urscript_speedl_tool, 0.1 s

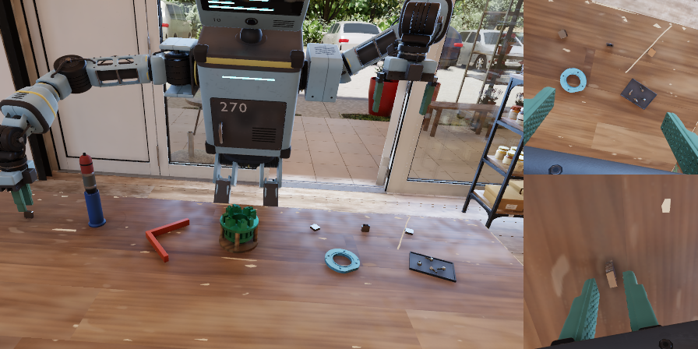R -673 561 871, 0 100 0, -9 0 100, 26. L 364 210 855, 0 100 0, 100 0 -3, 110. Base. Camera 609, 2 44 90, 100 -5 0

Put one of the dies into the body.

speedl(in_tool([-0.004, 0.005, 0.053, 0.00, 0.00, 0.03]), a=5) # right
rq_move(194) # right
speedl(in_tool([0.000, 0.000, 0.000, 0.00, 0.00, 0.00]), a=5) # left
rq_move(0) # left
set_base([0.000, 0.000, 0.00])
